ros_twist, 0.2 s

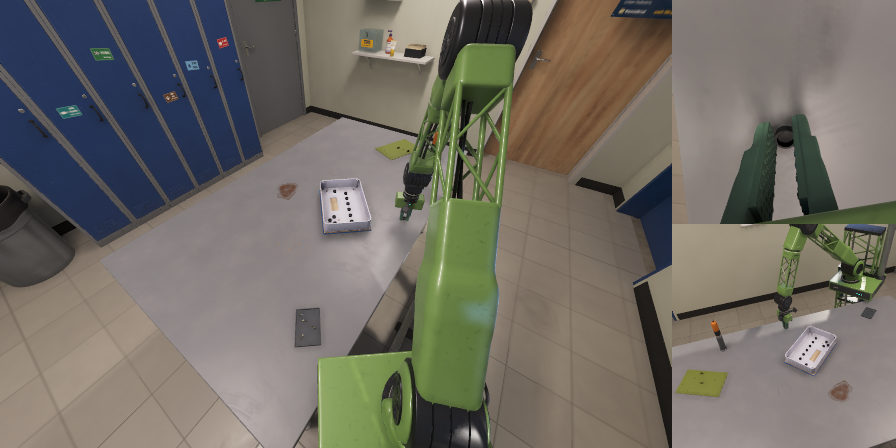R 739 -170 4, -1 0 -100, 25 97 0, 16. Base. Head -4 46. Camera 20 189 745, 69 -5 -72, -7 -100 0

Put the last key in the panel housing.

twist: {linear: {x: 0.000, y: 0.000, z: 0.000}, angular: {x: 0.00, y: 0.00, z: 0.00}}
gripper: {position: 0.008}
cmd_vel: {linear: {x: 0.000, y: 0.000}, angular: {z: 0.00}}
head: {pan: 0.00, tilt: 0.00}
